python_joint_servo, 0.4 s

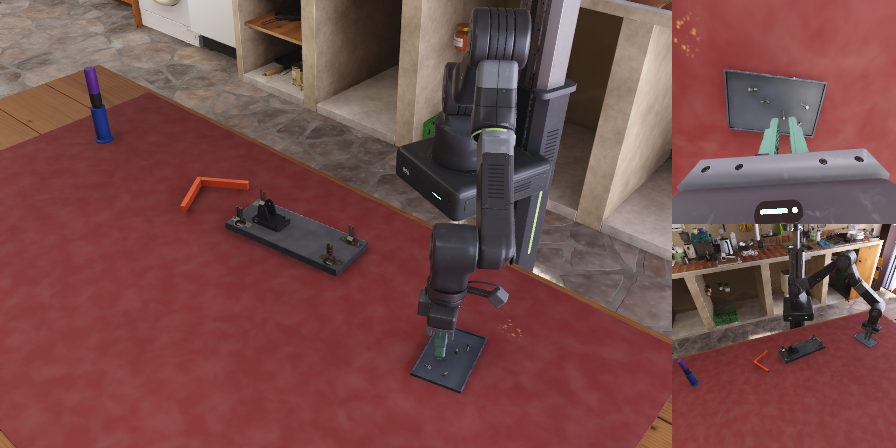R joints -55 60 66 0 54 100, 463 467 39, 0 0 -100, 71 71 0, 13. Torso joints 438. Base. Camera 1079 1170 971, -40 -70 -59, -87 50 0
arm.servo_j([-0.964, 1.051, 1.143, -0.003, 0.945, 1.750])
arm.gripper.move(0.013)
torso.move(0.438)
base.move(0.000, 0.000, 0.000)

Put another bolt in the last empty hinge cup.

arm.servo_j([-0.964, 1.042, 1.142, -0.003, 0.957, 1.750])
